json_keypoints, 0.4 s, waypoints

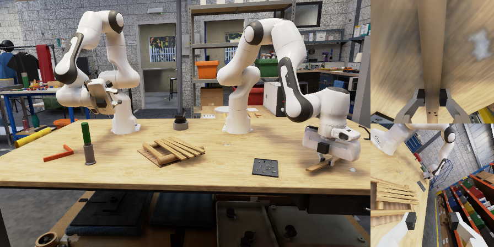R 420 -236 279, 0 100 -1, 58 1 82, 50. L 558 651 31, 0 -1 -100, 80 60 -1, 21. Camera 1460 197 436, -96 -11 -26, -10 99 -4
{"right": {"points": [420.5, -355.9, 279.5, 400.0, -236.1, 249.8, 440.5, -235.6, 307.5]}, "left": {"points": [558.4, 652.8, 151.2, 574.3, 663.5, 31.0, 541.7, 638.9, 31.4]}}

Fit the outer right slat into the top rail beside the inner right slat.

{"right": {"points": [435.6, -290.4, 278.1, 431.4, -170.5, 242.9, 441.1, -170.4, 312.7]}, "left": {"points": [546.9, 622.8, 201.1, 554.5, 609.9, 81.6, 538.2, 597.6, 83.7]}}
